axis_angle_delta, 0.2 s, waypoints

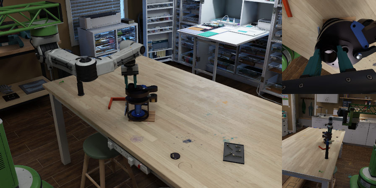R 641 -317 208, 1 -4 -100, 72 -69 3, 38. Base. Camera -394 -1416 896, 64 63 -44, 69 -72 -2

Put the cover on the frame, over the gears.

position: -0.1 0.1 -0.6; rotation: -0.75 -0.66 -0.02 0.3; gripper: 0.0
base: 0.0 0.0 0.0
